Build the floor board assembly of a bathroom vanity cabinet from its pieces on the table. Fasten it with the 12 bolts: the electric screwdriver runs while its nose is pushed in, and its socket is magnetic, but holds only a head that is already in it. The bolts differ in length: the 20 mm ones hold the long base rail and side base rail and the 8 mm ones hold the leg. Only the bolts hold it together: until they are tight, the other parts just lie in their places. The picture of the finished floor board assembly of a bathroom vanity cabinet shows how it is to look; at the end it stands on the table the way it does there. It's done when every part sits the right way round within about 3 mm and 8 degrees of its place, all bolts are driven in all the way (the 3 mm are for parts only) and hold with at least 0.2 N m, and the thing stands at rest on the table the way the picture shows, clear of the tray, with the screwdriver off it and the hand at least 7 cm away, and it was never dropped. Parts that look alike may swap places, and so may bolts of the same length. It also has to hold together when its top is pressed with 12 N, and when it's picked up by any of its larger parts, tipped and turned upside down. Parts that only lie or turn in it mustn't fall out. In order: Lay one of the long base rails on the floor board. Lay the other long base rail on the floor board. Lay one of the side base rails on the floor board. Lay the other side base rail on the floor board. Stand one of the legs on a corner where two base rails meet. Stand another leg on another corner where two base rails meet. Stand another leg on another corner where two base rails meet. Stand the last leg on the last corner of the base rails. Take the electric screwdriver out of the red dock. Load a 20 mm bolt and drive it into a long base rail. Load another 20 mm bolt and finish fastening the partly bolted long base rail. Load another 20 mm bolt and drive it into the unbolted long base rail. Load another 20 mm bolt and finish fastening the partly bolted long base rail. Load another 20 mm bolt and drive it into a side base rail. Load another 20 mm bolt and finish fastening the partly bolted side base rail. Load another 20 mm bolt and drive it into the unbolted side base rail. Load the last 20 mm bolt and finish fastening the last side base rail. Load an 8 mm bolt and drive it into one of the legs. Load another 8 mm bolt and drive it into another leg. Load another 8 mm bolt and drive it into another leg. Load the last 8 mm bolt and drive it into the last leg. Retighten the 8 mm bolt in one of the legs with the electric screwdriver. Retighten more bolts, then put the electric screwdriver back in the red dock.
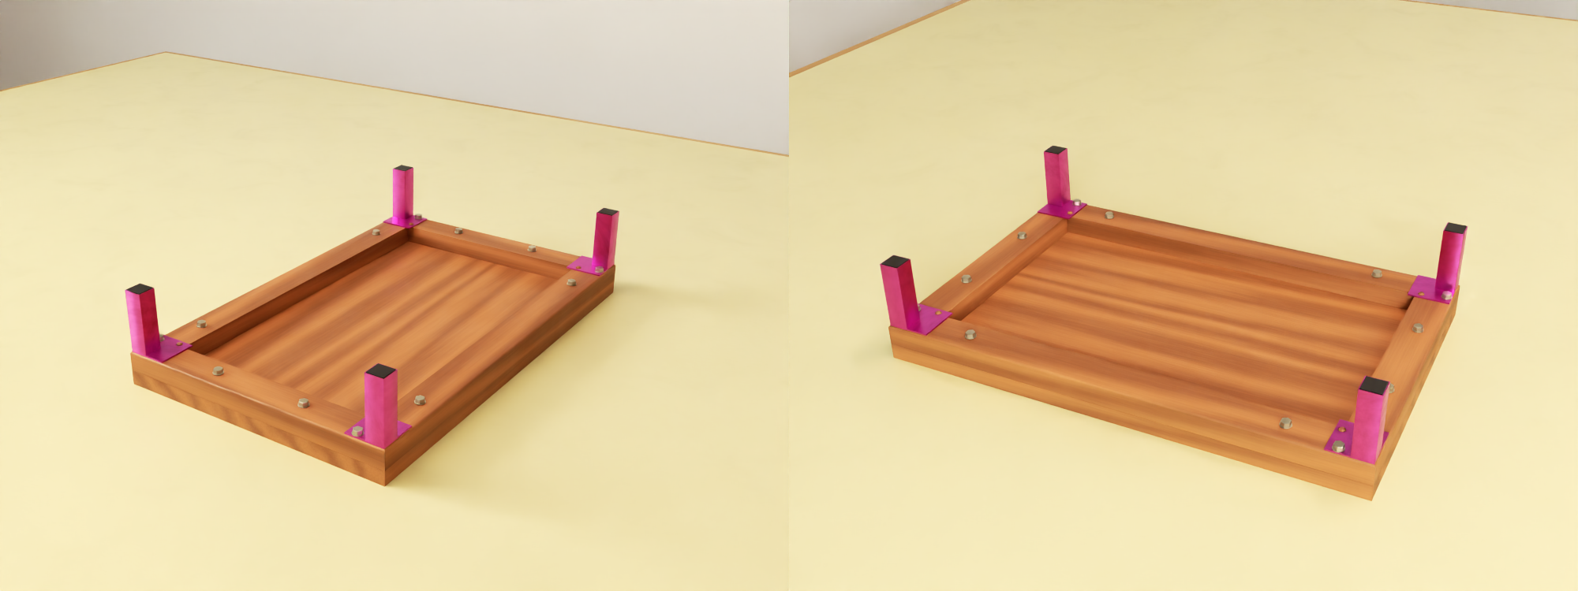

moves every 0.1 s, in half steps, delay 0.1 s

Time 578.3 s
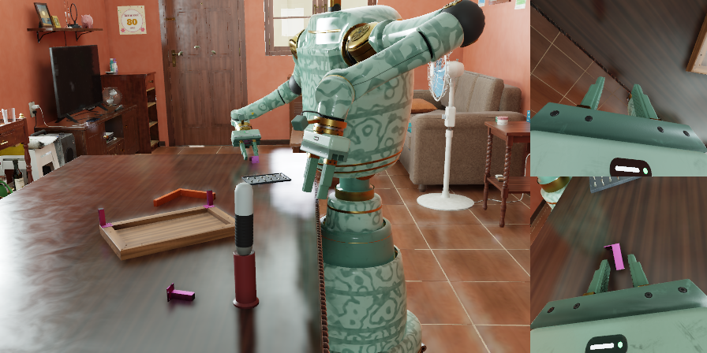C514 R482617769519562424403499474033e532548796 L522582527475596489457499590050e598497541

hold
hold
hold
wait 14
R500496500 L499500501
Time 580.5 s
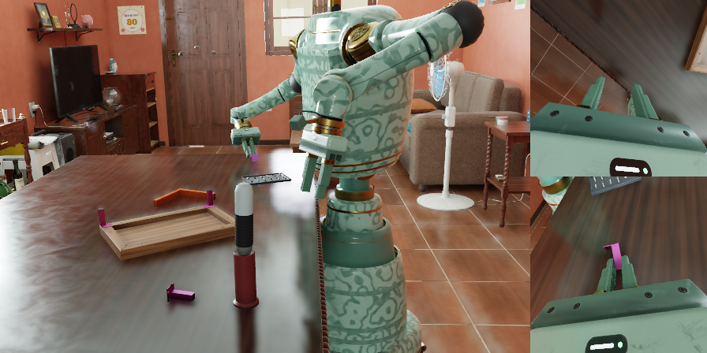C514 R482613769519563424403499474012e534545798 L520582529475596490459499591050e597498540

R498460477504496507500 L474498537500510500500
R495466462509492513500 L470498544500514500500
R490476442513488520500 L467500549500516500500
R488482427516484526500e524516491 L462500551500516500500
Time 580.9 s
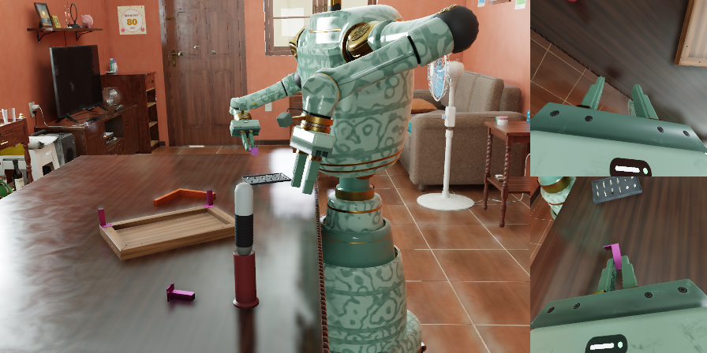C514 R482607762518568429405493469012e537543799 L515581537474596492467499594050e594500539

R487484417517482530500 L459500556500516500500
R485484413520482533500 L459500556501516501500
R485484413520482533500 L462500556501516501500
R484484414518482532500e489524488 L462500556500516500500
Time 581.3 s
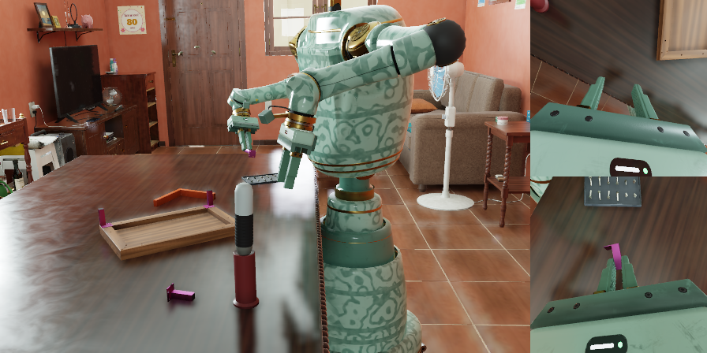C514 R479604744510581442414478455012e541546797 L506582549473596495479499598050e587506536

R483486416518482532500 L462500556500516500500
R477488415518484532500 L462500554500516500500
R468490421518484532500e443528482 L465500548500516500500
R460490423517484530500 L468500542500514500500
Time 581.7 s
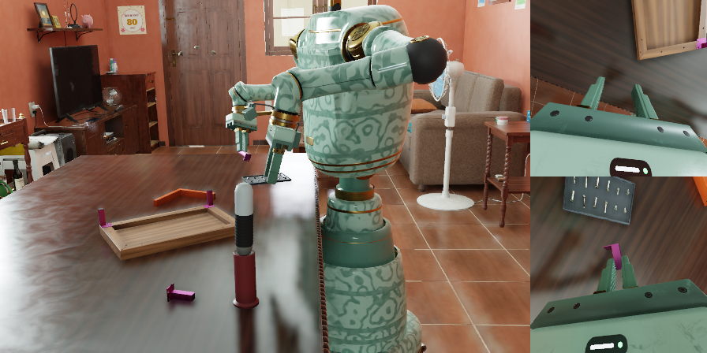C514 R474601726496590456427467440012e535551795 L498582560473596498491499600050e578515534

R455488424517484528500e424544458 L474498534501510501500
R454488420517484528500 L482498528501508501500
R460488415516486526500 L488500516500506500500
R466488409516486526500e434560414 L494498508
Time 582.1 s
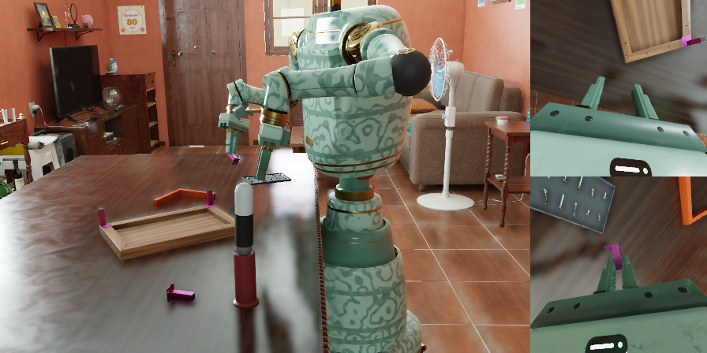C514 R465600709482593467443463427012e518560786 L493582567473596501499499600050e570520534

R477488407517484528500 L498498504
R489488407517484528500
R501486412519484529500
R511484414520482531500
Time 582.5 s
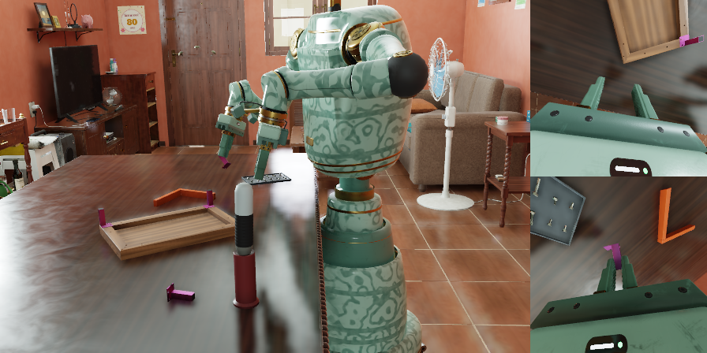C514 R460597689466591476460463416012e506572766 L493582568473596501499499600050e569522534

R518482416521480535500
R518482416522480536500
R514478417522480536500
R507476415522480536500
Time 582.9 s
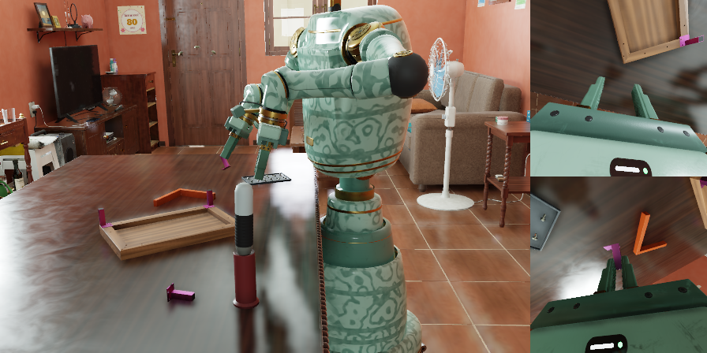C514 R463594671446583484482471406012e502579745 L493582568473596501499499600050e569521534

R495480412521480535500e467492419
R488482410520480533500
R484480409520480531500e457472423
R485480413519482529500
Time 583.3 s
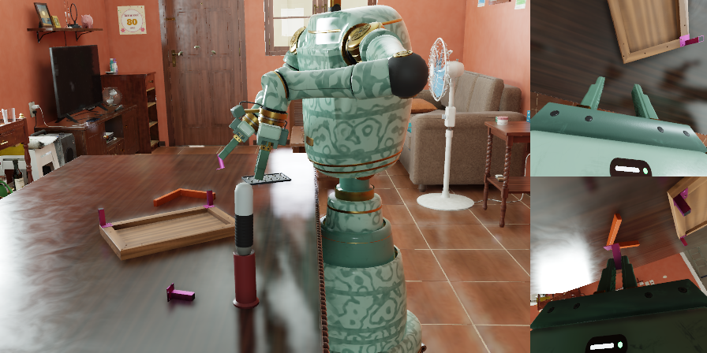C514 R461589651428568488503485401012e496579726 L493582568473596501499499600050e569522534

R489482426516484526500
R491486443512486519500
R495492462508490512500e479478471
R495496477504494507500
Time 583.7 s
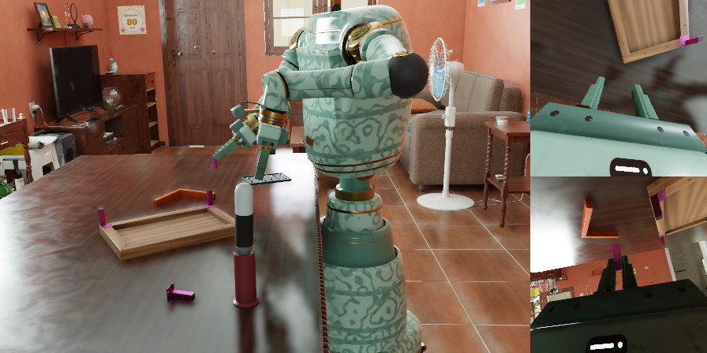C514 R459585636418556487515499401012e490573712 L493582568473596501499499600050e569521534

hold
R501500499500500500500
hold
hold
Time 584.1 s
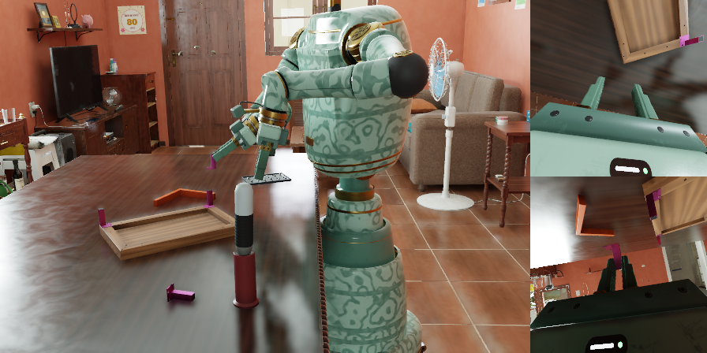C514 R458585634417554486516500401012e488571709 L493582568473596501499499600050e569521534

hold
B501504507
B504512523
B506520539
B507525548
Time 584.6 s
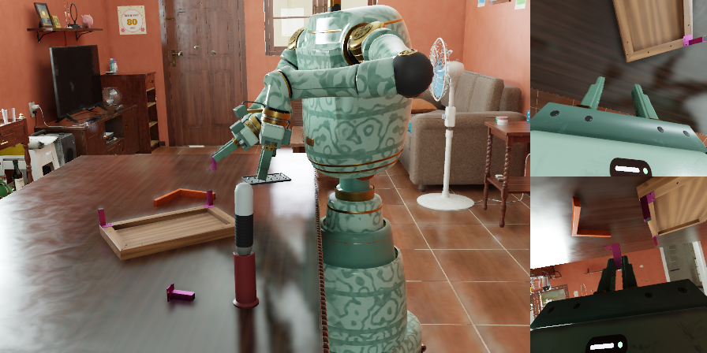C514 R459585629418555483519499402012e487571704 L496581564473596499496500600050e573522532

B507524547
R500498503 B506519537
B503510520
L498498504 B503506514
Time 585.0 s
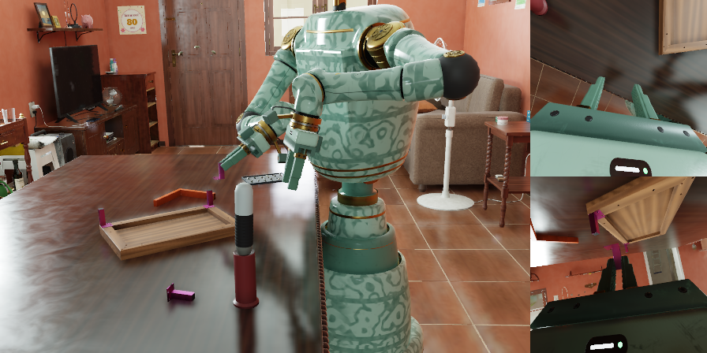C514 R467585604420555474532500405012e484571683 L511582544473596497483499599050e592521524

B508510525
B513516540
B515520549
B515520549
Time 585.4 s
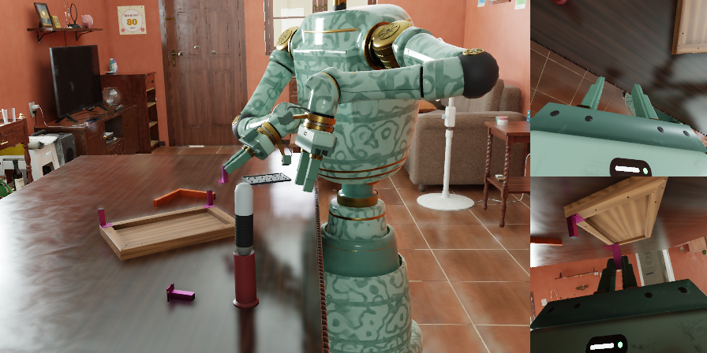C514 R470585592423555467539500408012e482571672 L519581536474596494476499597050e601522521

B511515538
B506507520
hold
hold
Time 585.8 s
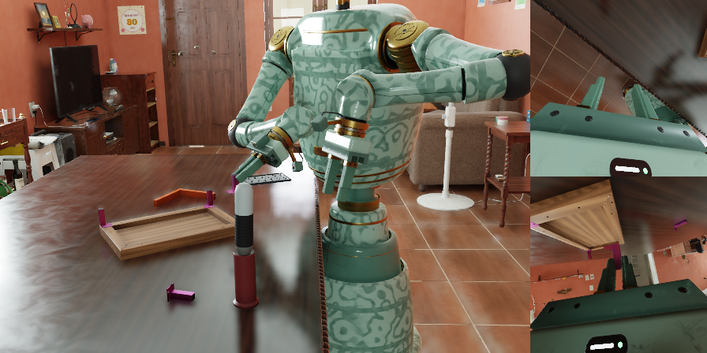C514 R477585573427555459549500413012e480571654 L532582523474596492465499594050e615521518

hold
hold
hold
hold
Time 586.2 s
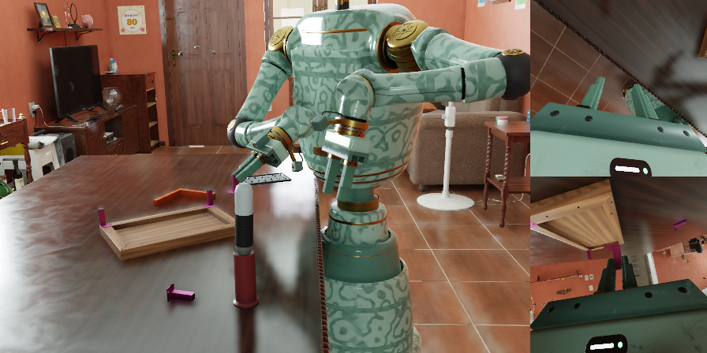C514 R477585573427555459549500413012e480571654 L532582523474596491465499594050e615522517

hold
hold
hold
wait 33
R500502500
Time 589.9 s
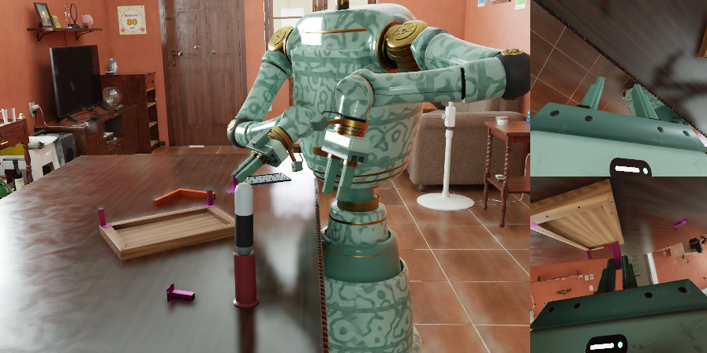C514 R477585573427555459549500413012e480571654 L532582523474596491465499594050e615522518

R500506500
R501514501
R501524501
R501534501500498500500
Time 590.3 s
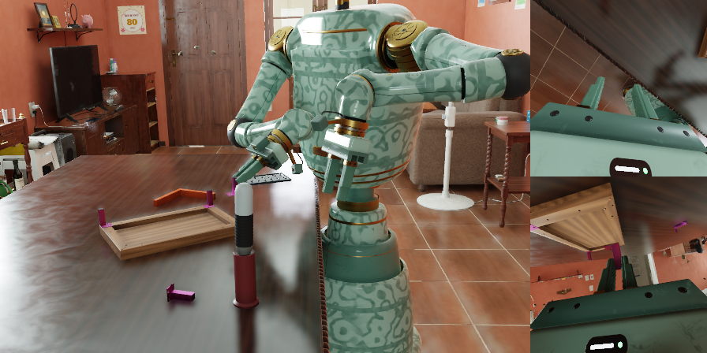C514 R477588573427554459549500413012e480571654 L532582523474596491465499594050e615521518

R501542501
R503542500e493498504
R504538502
R503526503
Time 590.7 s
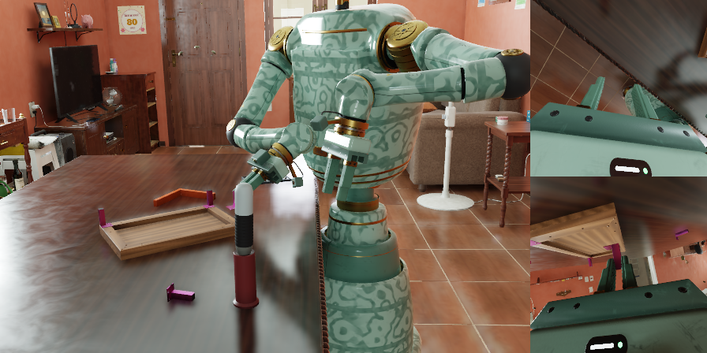C514 R477597573427554458550500413012e479571656 L532582523474596491465499594050e615522517

R501518501
R501510501
hold
hold
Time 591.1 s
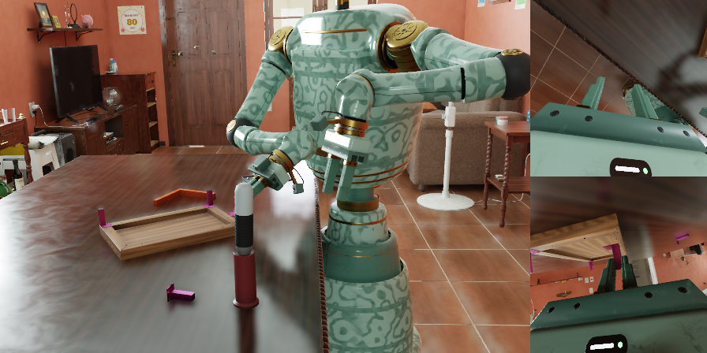C514 R478600574427554459550500413012e479571656 L532582523474596491465499594050e615522517

R500498500
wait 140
R501502501
R503506500
R506512500497500500500
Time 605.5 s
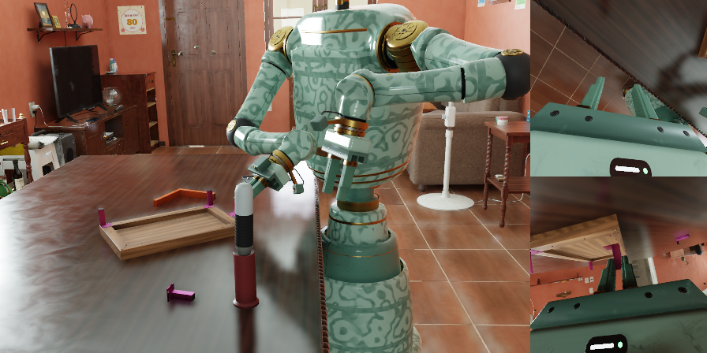C514 R478601574427555459550500413012e479571656 L532582523474596491465499594050e615522517

R506516500
R506516500
R504512499
R503506500
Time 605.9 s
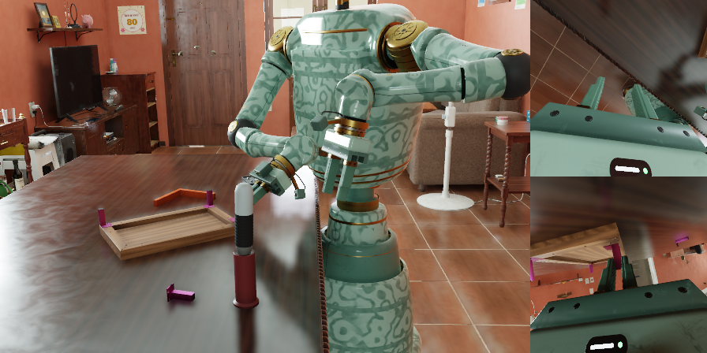C514 R479604574427554458549499413012e480572656 L532582523474596491465499594050e615522517

hold
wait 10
R500500500
R500502500
R500506500
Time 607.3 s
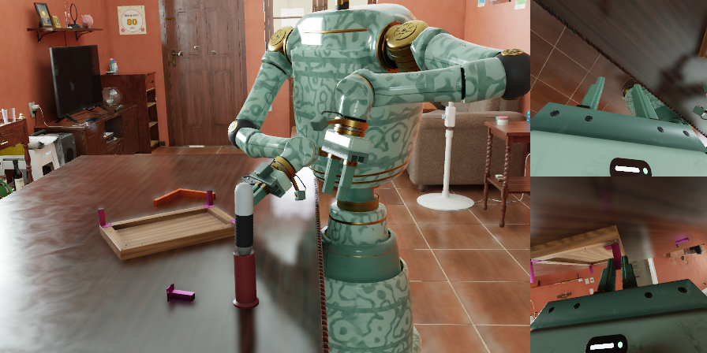C514 R479605573427554458549499413012e480572656 L532582523474596491465499594050e615522517

R500506500e496496496
R501506501
R500506500
R500506500
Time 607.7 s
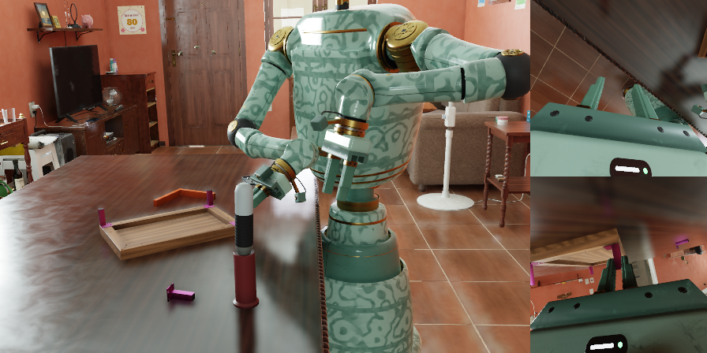C514 R479606573427554458549499413012e479571656 L532582523474596491465499594050e615522517

R500508500
R500510500
R500512500
R500500500
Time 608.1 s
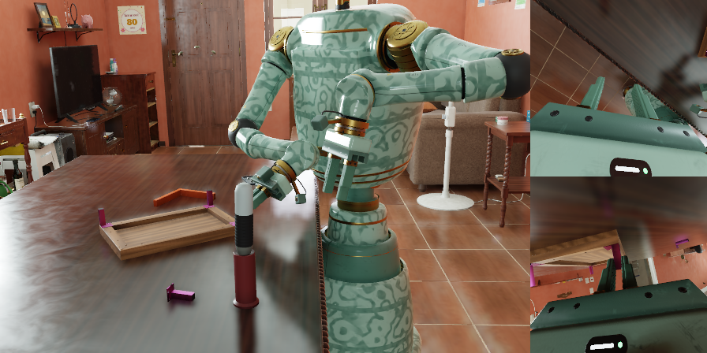C514 R479606573426553458549499413012e480571656 L532581523474596491465499594050e615522518

hold
hold
hold
hold
hold
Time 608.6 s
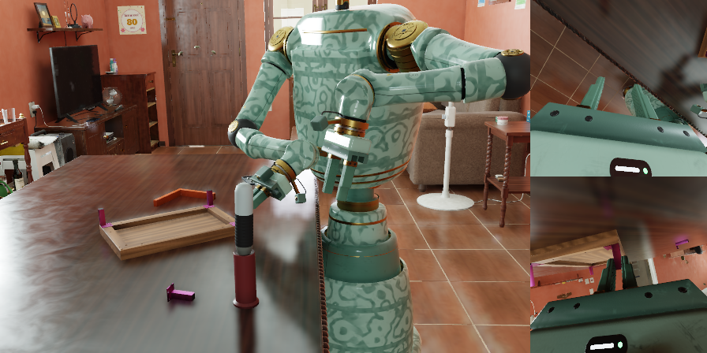C514 R479606573427554458549499413012e480572656 L532582523474596491465499594050e615522517

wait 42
R499500501500500500515
hold
R500500500
hold
R500496500
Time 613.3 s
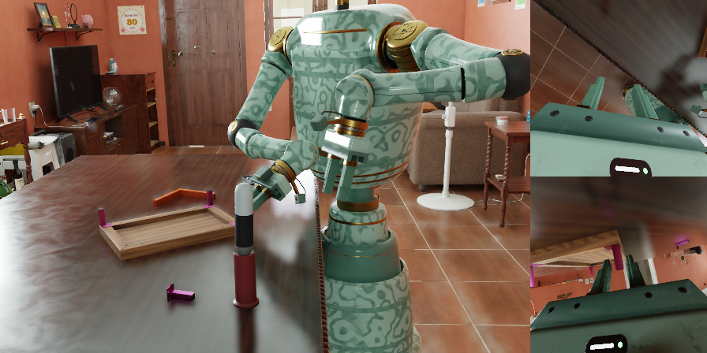C514 R479607573427554458549499413027e480572656 L532582523474596491465499594050e615522517

R500492500
R500482500500500500507
R500466500
R501454501500500500512
